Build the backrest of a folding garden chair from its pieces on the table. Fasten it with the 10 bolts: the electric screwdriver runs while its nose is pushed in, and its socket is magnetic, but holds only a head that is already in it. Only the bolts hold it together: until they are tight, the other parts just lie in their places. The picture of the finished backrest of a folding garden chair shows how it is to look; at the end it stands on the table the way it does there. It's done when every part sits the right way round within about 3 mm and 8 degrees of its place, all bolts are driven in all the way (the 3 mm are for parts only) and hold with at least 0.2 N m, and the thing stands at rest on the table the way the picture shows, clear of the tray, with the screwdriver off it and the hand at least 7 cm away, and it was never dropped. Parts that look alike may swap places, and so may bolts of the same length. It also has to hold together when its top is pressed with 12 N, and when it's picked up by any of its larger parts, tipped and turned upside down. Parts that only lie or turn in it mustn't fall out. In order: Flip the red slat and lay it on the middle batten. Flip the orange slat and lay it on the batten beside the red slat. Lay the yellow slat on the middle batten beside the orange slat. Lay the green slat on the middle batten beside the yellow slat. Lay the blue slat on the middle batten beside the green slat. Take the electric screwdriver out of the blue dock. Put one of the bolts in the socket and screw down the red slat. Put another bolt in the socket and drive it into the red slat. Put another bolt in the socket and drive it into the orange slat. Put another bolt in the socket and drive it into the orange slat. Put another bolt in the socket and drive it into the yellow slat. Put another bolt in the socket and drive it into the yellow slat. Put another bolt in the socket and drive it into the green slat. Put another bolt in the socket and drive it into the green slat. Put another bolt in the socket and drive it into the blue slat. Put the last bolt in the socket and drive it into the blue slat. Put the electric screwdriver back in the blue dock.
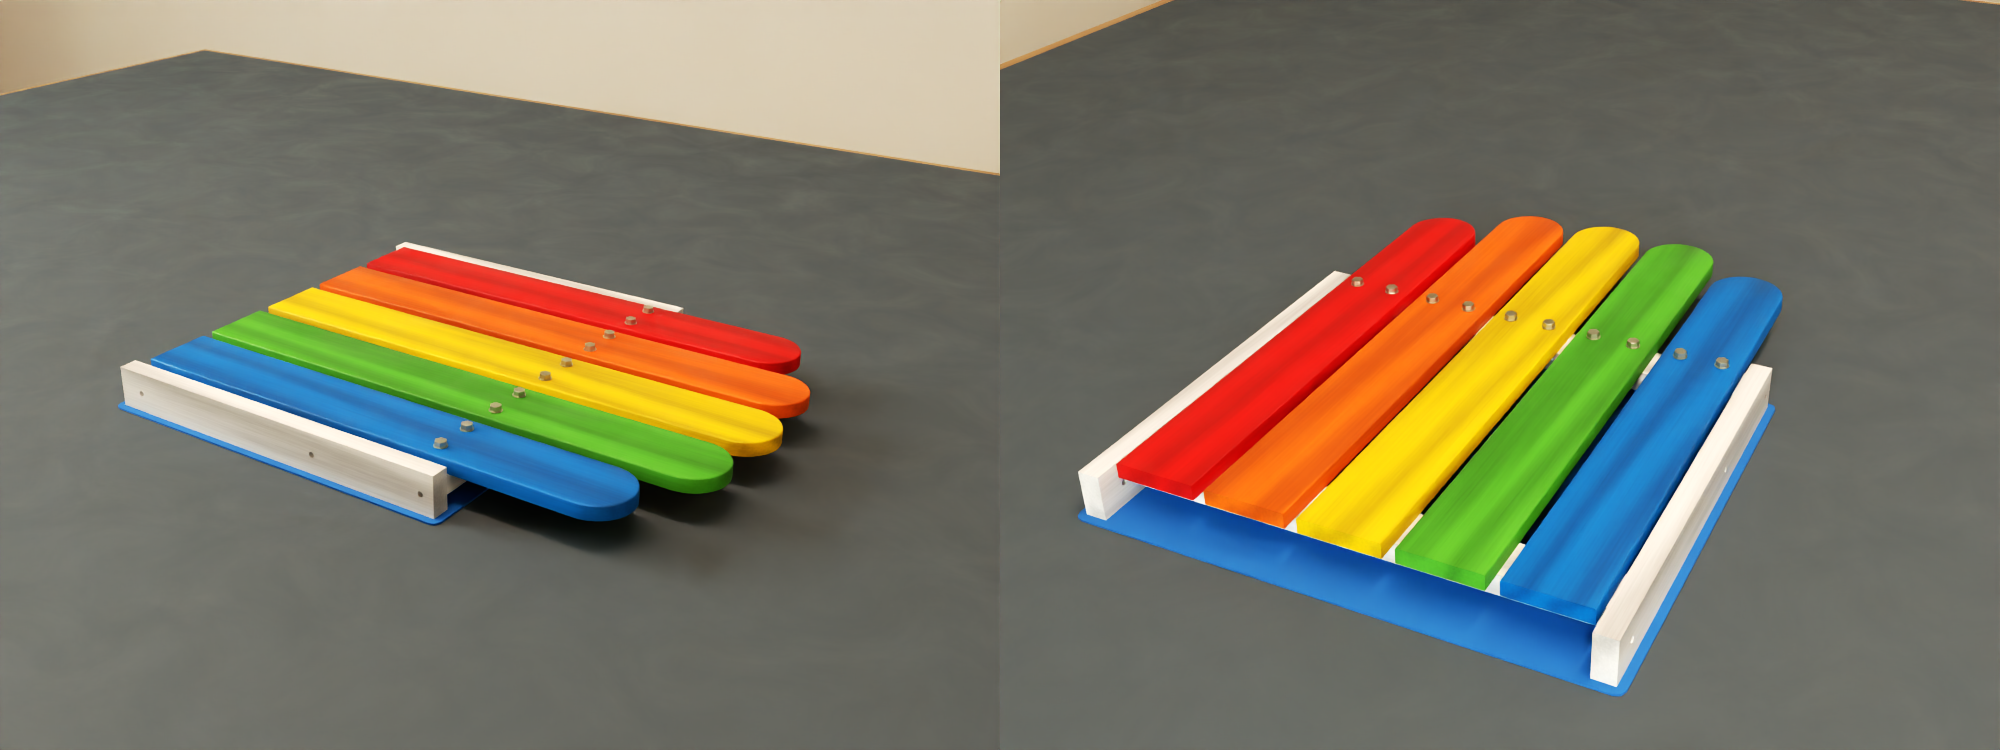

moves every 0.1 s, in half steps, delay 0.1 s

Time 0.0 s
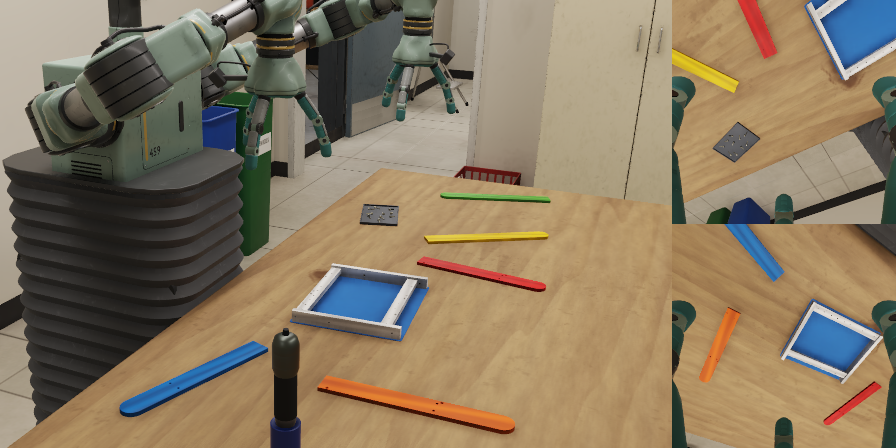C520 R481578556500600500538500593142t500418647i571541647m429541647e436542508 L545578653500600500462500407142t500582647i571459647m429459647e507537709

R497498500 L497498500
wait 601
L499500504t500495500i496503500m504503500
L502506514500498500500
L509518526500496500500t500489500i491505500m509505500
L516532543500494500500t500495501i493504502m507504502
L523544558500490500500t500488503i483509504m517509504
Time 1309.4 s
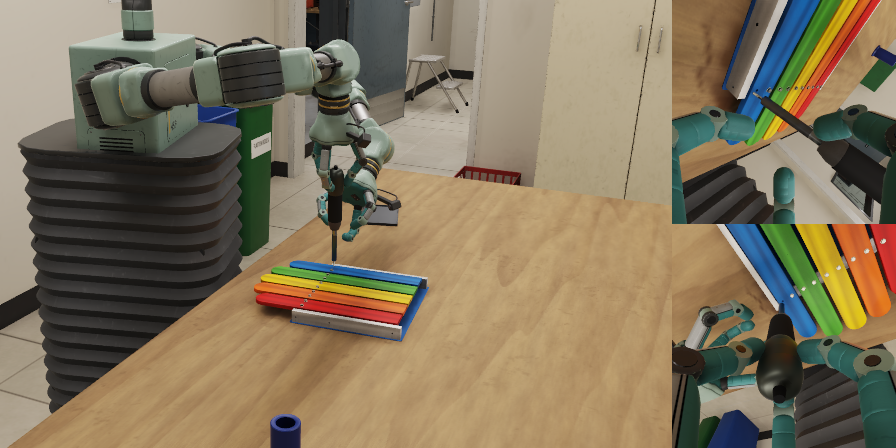C520 R505611622502599513401504484028t500475644i518510643m482510643e471547552 L510641638469559425569460440050t500533634i529484634m472484634e500579740

R500498490t499516493m517487489
R501498491t499516493
R501498491t499516493i487493493
R499498492t499516493
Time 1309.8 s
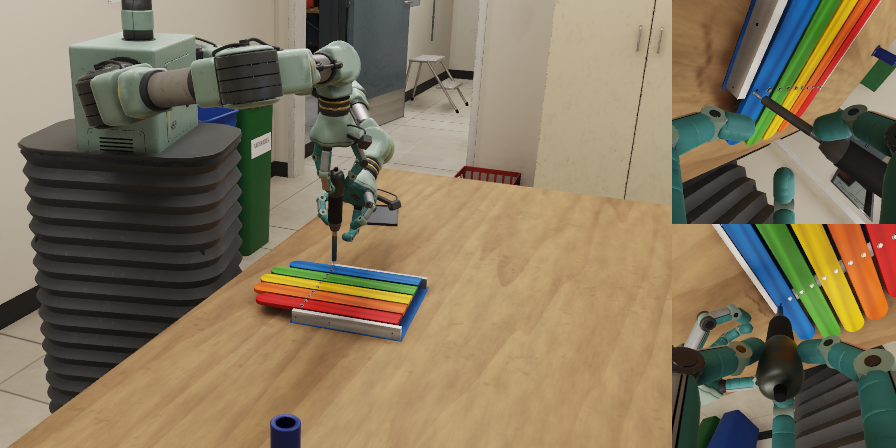C520 R505611620502599514401504484028t500475644i518510644m482510643e470548551 L510641638469559425569460440050t500533634i529484634m472484634e500579740

R499498492t499516493m516487490
R499498492t499516493
Rt499516493
R498498499497500500500t499516493
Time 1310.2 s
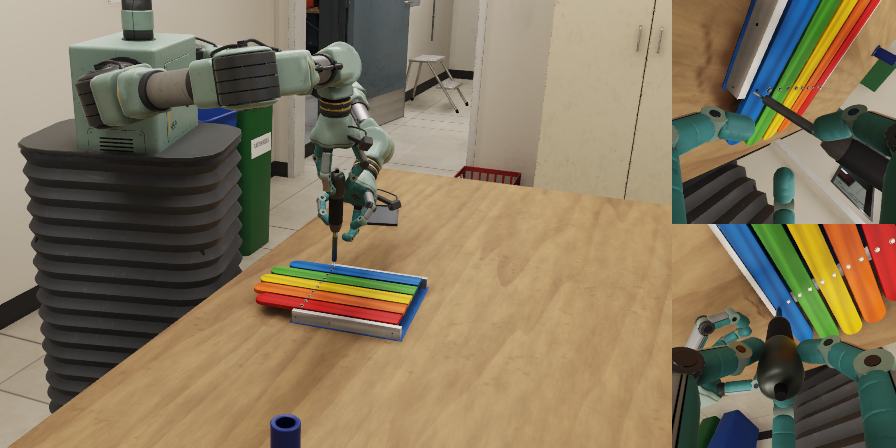C520 R506611619502599514401504484028t500475644i518510644m482510643e469548550 L510641638469559425569460440050t500533634i529484634m472484634e500579740

R499500509496500499500t499516493
R497498518493500500500t499516493
R497496525493500500500t499516492
R496496527490500500500t499516492
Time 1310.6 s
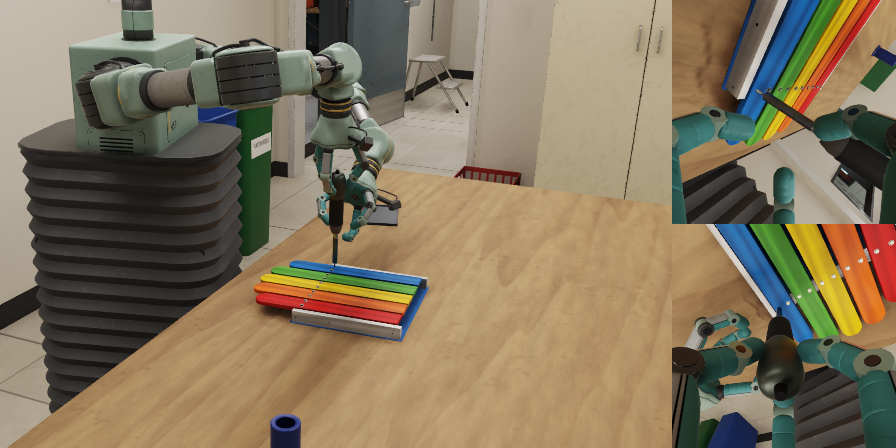C520 R506612620502599511401503484028t500475644i518510644m482510643e471547553 L510641638469559425569460440050t500533634i529484634m472484634e500579740

R497496528490500500500t499516493
R497498528490500500500t499516493
R497498528490500500500t499516493
R496498529490500500500t499516493
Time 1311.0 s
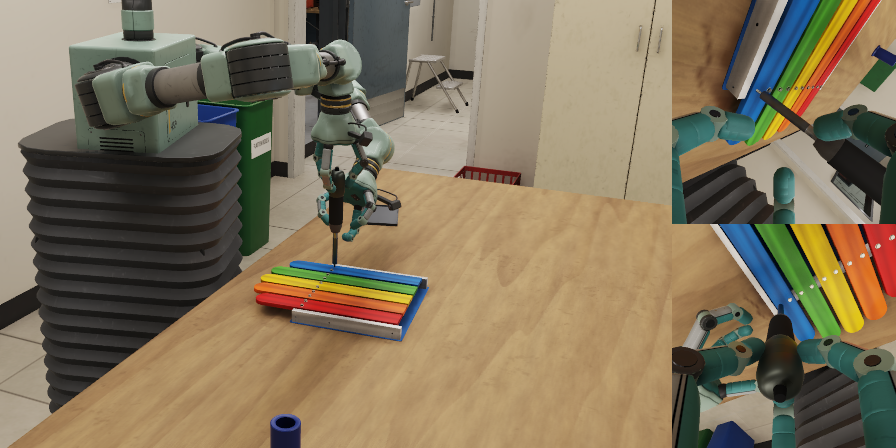C520 R505612625501600505401502484028t500475644i518510644m482510643e475545560 L510641638469559425569460440050t500533634i529484634m472484634e500579740

R497498525493500500500t499516493
R496498519494500501500t499516493
R496500512t499516493
Rt499516493
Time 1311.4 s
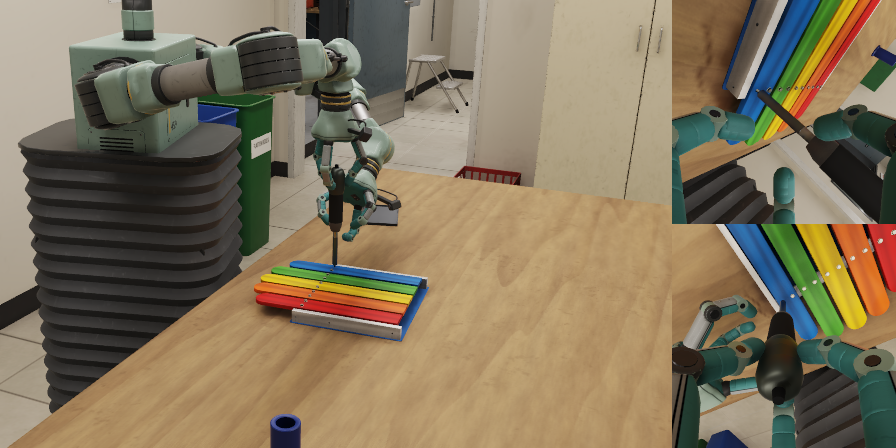C520 R505612629501600501401501484028t500475644i518510643m482510643e478544565 L510641638469559425569460440050t500533634i529484634m472484634e500579740

Rt499516493
Rt499516493
Rt499516493
Rt499516493
Rt499516493
Rt499516493e507528497
Rt499516493
